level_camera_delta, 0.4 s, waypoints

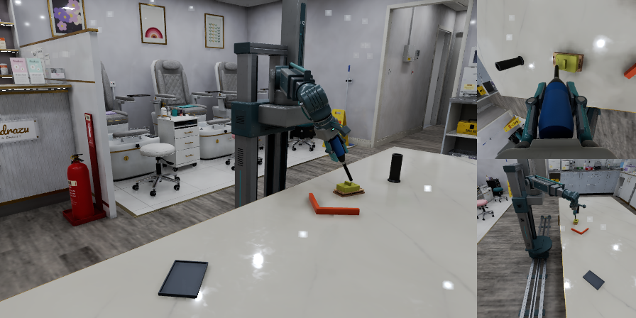R 352 273 1069, 49 84 22, -76 54 -35, 36. Base. Camera 425, 0 27 96, 100 0 0

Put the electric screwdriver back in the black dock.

R504496502498500504484
